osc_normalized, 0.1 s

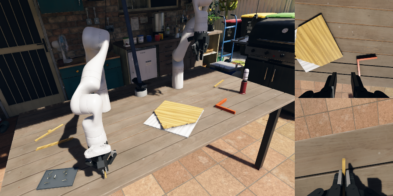R 633 -486 53, 1 0 -100, -18 -98 0, 4. L 395 238 350, 5 -2 -100, -8 100 -2, 26. Camera 1196 -535 641, -80 39 -46, 47 88 -7

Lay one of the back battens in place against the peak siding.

[-0.025, 0.055, 0.045, 0.048, -0.038, 0.002, 0.99, 0.034, -0.048, 0.044, -0.020, -0.049, 0.084, 0.39]
